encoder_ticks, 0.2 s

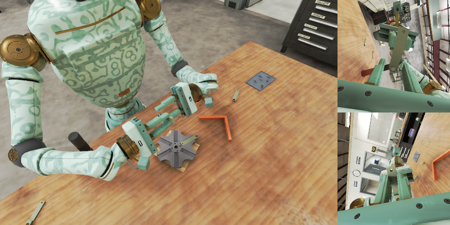R joints 54 33 -48 94 146 -57 3, 510 -9 282, 0 100 0, 50 0 -87, 17. L joints 32 12 -16 102 124 -86 -154, 466 4 257, -2 -100 -1, -50 0 87, 38. Torso joints 295. Base. Camera 772 -174 712, -51 34 -79, 63 77 -7
2665,2422,1501,3118,3713,1402,2087,17,2407,2186,1861,3208,3463,1066,301,38,295,0,0,2048

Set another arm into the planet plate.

2665,2422,1501,3118,3713,1402,2087,0,2407,2185,1860,3209,3462,1067,301,0,295,0,0,2048
